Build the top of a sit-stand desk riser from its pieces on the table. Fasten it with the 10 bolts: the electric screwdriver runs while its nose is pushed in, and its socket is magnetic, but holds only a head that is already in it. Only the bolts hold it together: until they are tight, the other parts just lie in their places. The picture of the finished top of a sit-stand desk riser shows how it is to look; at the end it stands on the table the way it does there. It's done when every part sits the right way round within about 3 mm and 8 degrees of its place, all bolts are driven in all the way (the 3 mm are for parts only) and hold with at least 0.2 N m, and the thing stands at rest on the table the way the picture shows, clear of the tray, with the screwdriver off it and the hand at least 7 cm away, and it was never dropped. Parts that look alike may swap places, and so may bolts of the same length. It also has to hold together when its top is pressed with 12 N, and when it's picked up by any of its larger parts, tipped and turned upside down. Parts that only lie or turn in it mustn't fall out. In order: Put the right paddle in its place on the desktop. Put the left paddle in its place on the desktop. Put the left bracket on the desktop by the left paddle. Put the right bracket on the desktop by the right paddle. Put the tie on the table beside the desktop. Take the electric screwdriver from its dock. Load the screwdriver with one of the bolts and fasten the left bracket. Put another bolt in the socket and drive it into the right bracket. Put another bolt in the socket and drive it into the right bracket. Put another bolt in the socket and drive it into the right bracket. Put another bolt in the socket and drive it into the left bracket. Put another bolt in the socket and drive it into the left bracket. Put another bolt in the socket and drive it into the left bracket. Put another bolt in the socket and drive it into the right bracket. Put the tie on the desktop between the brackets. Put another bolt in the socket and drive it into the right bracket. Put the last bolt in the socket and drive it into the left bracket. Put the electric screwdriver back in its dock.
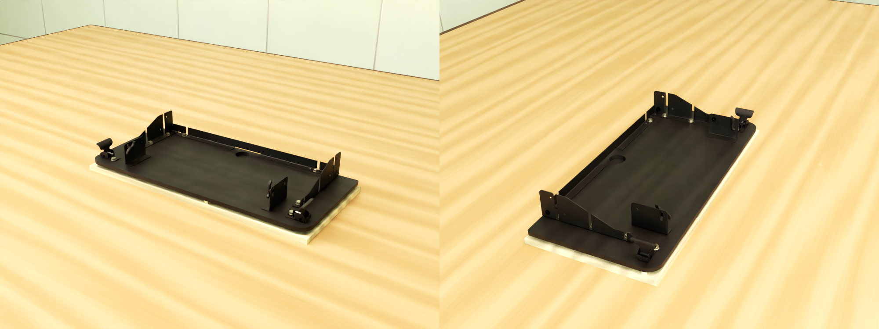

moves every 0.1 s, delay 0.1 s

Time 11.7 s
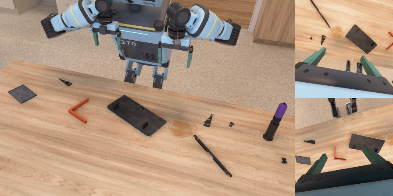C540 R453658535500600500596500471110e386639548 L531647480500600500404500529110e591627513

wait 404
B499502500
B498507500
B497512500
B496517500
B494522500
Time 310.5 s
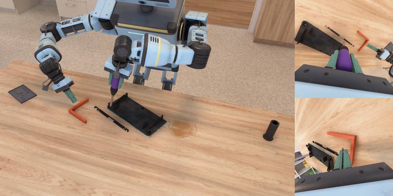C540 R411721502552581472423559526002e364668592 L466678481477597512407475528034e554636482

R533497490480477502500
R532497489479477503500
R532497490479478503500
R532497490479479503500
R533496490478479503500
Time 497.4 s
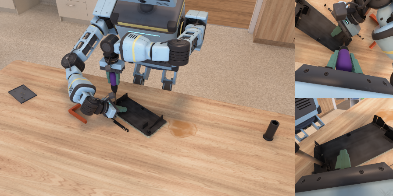C540 R475729497571553546555500416000e404688540 L461695508500600500404500529034e535637487

L501500500
L501500501
hold
L499500501
hold
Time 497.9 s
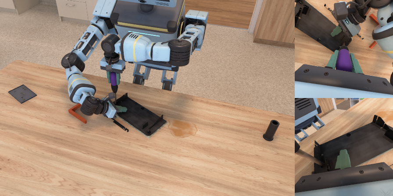C540 R475729497571553546555500416000e404688540 L461695509499600500404499529034e536637487

hold
L499500500
hold
L500500500
hold
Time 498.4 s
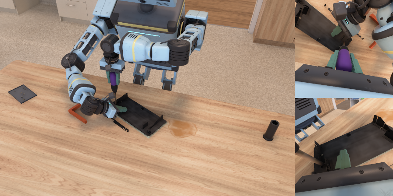C540 R475729497571553546555500416000e404688540 L461695509500600500404500529034e535637487

hold
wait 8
L500501500
R500502500
R500503500 L500503500
R500503500 L500504500
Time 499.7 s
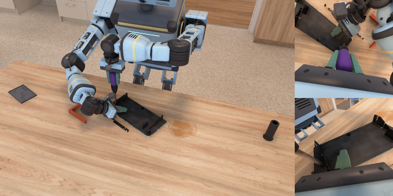C540 R475730497571553546555500416000e404688540 L461695509500600500404500529034e535637487

R500502500 L500504500
R500502500 L500504500
R500503500 L500504500
L500504500
hold
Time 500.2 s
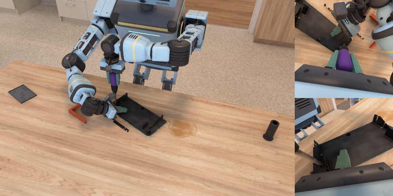C540 R476730496571552546555500416000e404688540 L461695509500600499404500529034e535637487

R499504500 L500504500
hold
L501504500
hold
hold
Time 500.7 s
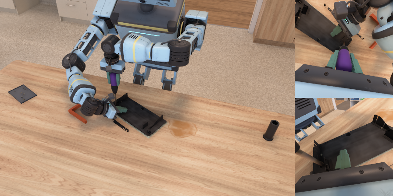C540 R475730496572552547555500416000e404688540 L461696509499600499404500529034e535637487

L500504500
hold
hold
hold
hold
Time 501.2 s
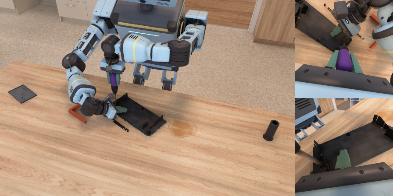C540 R475730496572552547555500416000e404688540 L461696509499600499404500529034e535638487

hold
L500504500
hold
L500504501
hold
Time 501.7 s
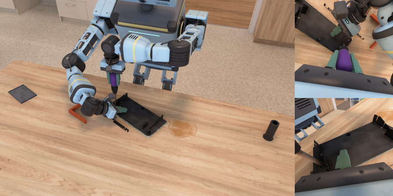C540 R475730496572552547555500416000e404688540 L461696509500600499404500529034e535638487

L500504500
hold
hold
hold
hold
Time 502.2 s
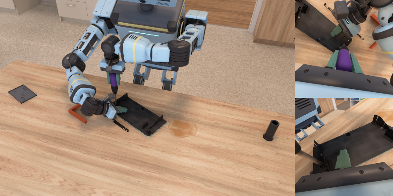C540 R475730496572552547555500416000e404688540 L461696509500600499404500528034e535638487

hold
hold
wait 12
L500501500
L500499500
L500498500
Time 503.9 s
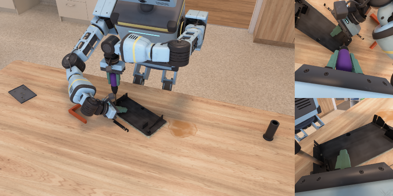C540 R475730496572552547555500416000e404688540 L461696509500600499404500529034e535638487

hold
hold
hold
hold
hold
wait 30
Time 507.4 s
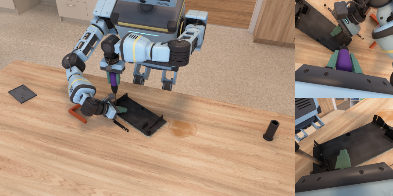C540 R475730496572552547555500416000e404688540 L461696509500600499404500529034e535637487

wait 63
L500498500
L500496500
L500493500
L500490500
L501486499
R500504501 L501481498
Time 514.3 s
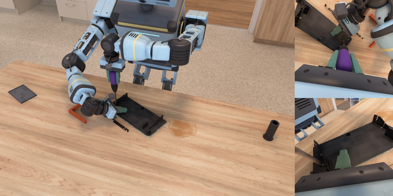C540 R475730496572552547555500416000e404688540 L461693509500600500404500529034e535636487

L501480498
L500483499
R499504501 L500490499
L500496500
R499500501
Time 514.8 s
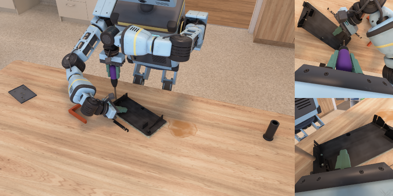C540 R475730496572552547555500416000e404688540 L462685508500600500404500529034e536632488

R499495501
R496484501
R491473502 L500499500
R479472507
R466479513
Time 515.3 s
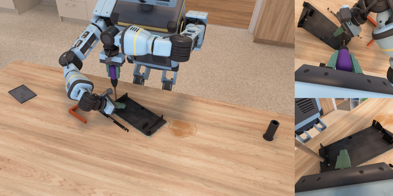C540 R472722497571553546555500416000e401685541 L462685508500600500404500529034e536632488

R458493514499500501500
R456506513498499503500 L500499500
R454509512496499505500 L501496494501500501500
R452505512494499507500 L502491487502500503500
R450503512494499508500e475485522 L503487477503500506500
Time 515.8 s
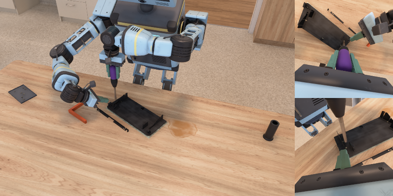C540 R448721504568559544555499416000e386682551 L462684506499600501404498529034e537632487

R451503511494498508514 L504485467504500508500
R452503511493498508506 L506487462505500509500
R452503510493499508500 L506490461505500510500
R452502510493499509504 L505494467504500508500
R452502511494498509506 L505498476503500506500e515504497
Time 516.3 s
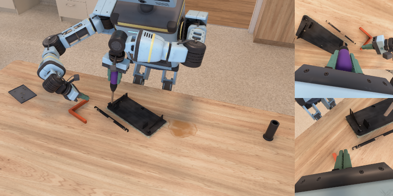C540 R421722510557574536557496418002e374675564 L465678488482598509406480528034e549635483

R452503511494498508500 L503500486
R453504510493499508500 L502500492500500502500
R453505511494499509500 L501502497
R452502510494498509503 L500498498500500501500
R452502510494498509500
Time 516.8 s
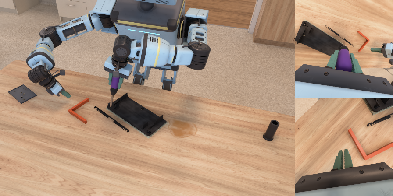C540 R395724516543586527560496420008e368668577 L466678482478597511407476528034e554637482

R451502510493498509500
R450502510493498509500 L501499500
R450503511494499509500
R451504511494499509500 L500499500501500500500
R451505511494498509500
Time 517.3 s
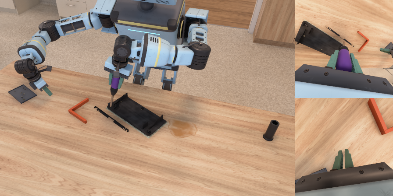C540 R367725521527595517563496422008e364663587 L466678481477597511407475528034e554637482

R451505511494498509500
R451504510494498509500
R451503510494498509500
R450503511494499509500
R451504511494499509500
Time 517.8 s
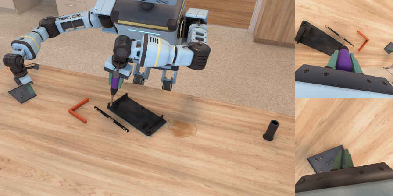C540 R340727527511599506566498425008e363661594 L466678481478597512407475528034e554637482

R453505511494498509500
R462505509495498507500
R472503506497499505500
R485502503498500503500
R495501501
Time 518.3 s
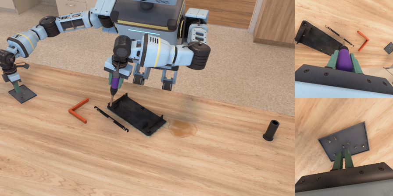C540 R319729532498600498568499427008e363661596 L466678481478597512407475528034e554637482

R499500501500500501500
hold
hold
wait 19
R501500500
R503503499500497500500
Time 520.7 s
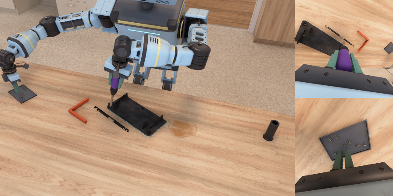C540 R319730532497600497568500427008e363661596 L466678481478597512407475528034e554637482

R506507500500494500500
R506508500500495500500
R502507500
R500506499500499500500
R500505500
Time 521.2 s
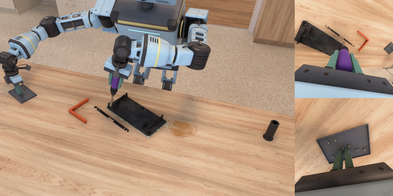C540 R320733532497600497572500431008e363661597 L466678481478597512407475528034e554637482

R501504500
R500503500
R500502500
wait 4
R500501500500500500503
R500501500500500500503
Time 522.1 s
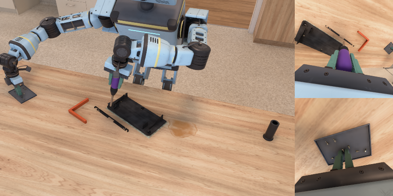C540 R320735531497600497573500431008e363662596 L466678481478597512407475528034e554637482

R500501500500500500503
R500501500500500500496
hold
hold
R500501500500500500495
